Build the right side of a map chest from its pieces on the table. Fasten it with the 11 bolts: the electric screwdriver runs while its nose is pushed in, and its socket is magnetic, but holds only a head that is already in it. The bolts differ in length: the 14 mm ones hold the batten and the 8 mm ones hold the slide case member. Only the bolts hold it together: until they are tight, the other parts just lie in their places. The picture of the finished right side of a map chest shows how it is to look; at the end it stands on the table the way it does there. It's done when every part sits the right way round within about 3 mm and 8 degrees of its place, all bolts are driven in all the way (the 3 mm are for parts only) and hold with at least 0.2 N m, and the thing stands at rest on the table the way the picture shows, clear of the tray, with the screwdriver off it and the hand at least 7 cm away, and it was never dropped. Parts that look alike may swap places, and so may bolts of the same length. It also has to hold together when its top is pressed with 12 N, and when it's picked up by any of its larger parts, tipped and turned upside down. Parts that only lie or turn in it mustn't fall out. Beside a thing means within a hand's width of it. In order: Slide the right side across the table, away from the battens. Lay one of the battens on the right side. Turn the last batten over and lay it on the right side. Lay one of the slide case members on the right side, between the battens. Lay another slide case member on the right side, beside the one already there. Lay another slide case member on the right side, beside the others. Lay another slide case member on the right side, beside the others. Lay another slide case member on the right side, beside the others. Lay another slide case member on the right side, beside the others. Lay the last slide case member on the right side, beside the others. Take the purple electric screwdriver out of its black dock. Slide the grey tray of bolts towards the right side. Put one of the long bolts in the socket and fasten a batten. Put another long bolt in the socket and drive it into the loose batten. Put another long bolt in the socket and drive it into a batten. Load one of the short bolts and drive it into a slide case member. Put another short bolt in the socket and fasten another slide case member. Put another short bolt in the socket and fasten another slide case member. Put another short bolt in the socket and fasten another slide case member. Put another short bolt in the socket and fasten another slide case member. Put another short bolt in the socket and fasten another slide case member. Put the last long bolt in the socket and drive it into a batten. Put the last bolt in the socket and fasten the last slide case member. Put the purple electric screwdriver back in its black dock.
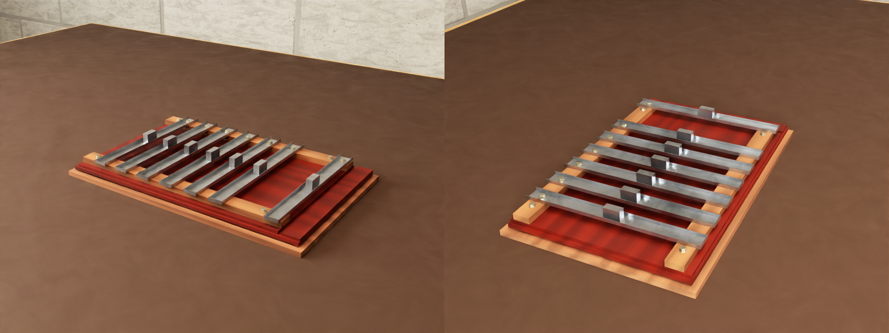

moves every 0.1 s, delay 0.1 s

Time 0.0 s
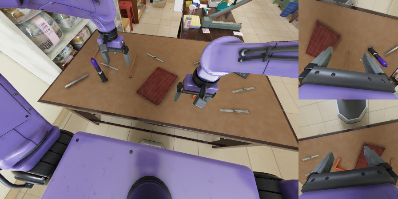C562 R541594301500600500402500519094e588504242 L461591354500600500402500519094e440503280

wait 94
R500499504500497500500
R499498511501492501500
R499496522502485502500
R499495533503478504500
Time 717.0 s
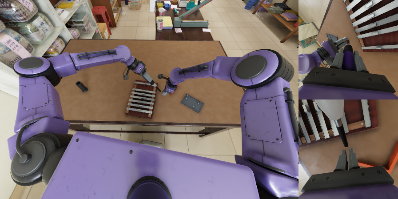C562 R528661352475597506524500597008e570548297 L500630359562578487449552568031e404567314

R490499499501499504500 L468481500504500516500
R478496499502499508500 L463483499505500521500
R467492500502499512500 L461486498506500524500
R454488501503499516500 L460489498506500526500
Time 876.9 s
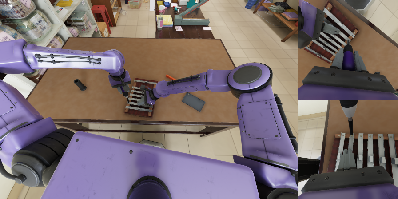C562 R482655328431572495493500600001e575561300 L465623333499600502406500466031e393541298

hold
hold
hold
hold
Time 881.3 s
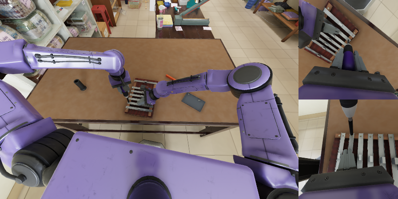C562 R482655328431572495493500600001e575561300 L465623333499600502406500466031e393541298

R499489500 L500486505
R499480499500500500500 L500478511e500496498
R500471499 L500472521
R501467500500500500509 L501469531
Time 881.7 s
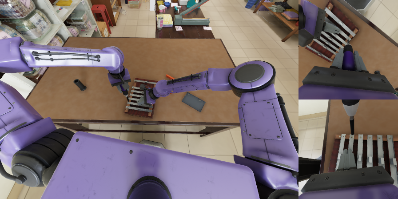C562 R482653328431572495493500600001e575558299 L465620334499600502406499467031e393540297

R501469501 L500472538499500500500
R500475501 L500475540
R500485500 L500481534499500499500
R499492499 L501486525
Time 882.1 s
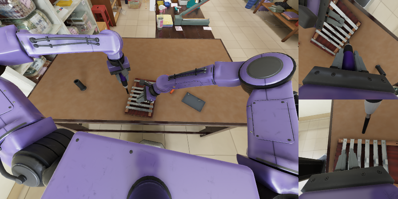C562 R482643328431572495493500600010e576550297 L465611345499600500406499466031e396538299

L500492514
hold
L500498502
Le500503501
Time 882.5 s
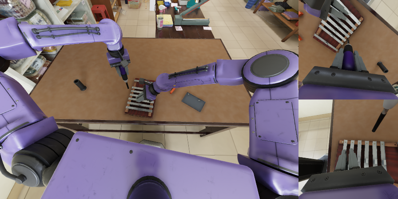C562 R482641328431572495493500600010e576549296 L465608351500600500406500466031e399536301

hold
hold
hold
hold
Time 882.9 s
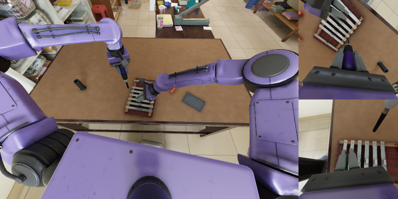C562 R482641328431572495493500600010e576548296 L465607351500600500406500466031e399537301

R504502500500500499500
R515506501502498496500e505499499
R532511502504495491500e509495497
R553517504506492484500e512490494
R576522507508489477500e514484490
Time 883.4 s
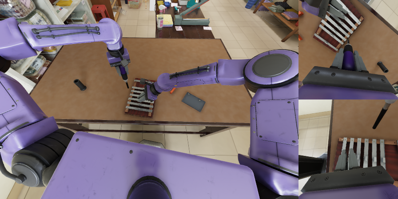C562 R485642328434575495491499600010e577548296 L465607351500600500406500466031e399537301

R598524510509488470500e517480487
R619523513510487465500e519477484
R635517515511488460500e520475482
R645508517511489457500e520474479
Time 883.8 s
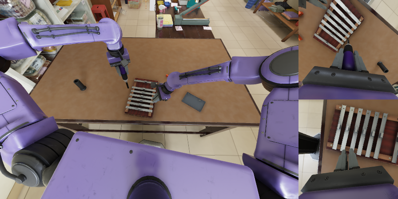C562 R513649331458591496477494597010e583543292 L465607351500600500406500466031e399537301

R647497517511491455500e520475478
R642486517511493456500e518477478
R629479515511495460500e516480479
R610475513510496465500e513483481
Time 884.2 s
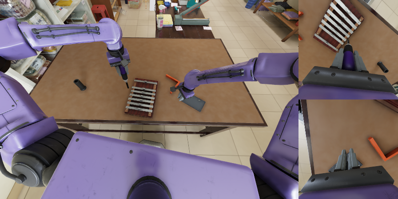C562 R559651336503600505464496593010e590535285 L465607351500600500406500466031e399537301

R586475509509497472500e509487485
R560479507507498479500
R535487504504499487500e502494494
R517493502
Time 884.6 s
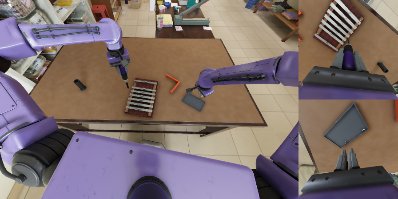C562 R590643339535592516460499592010e594530279 L465607351500600500406500466031e399537301

hold
hold
hold
hold
